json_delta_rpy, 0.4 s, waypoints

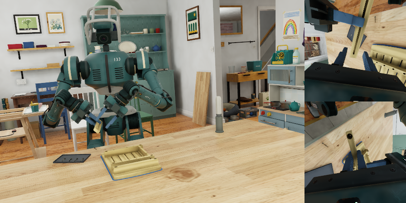R 403 -64 141, -1 71 -70, 1 70 71, 13. L 483 -30 164, 0 -70 -71, 0 71 -70, 48. Base. Camera 1741 74 447, -98 11 -16, 12 99 -8

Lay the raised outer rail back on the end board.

{"right": {"position": {"x": 20.0, "y": 36.1, "z": -5.9}, "rotation": {"roll": -13.8, "pitch": 10.6, "yaw": -17.3}, "grip": 0.00}, "left": {"position": {"x": -44.3, "y": 96.2, "z": 71.1}, "rotation": {"roll": -0.1, "pitch": -0.1, "yaw": 0.0}}}
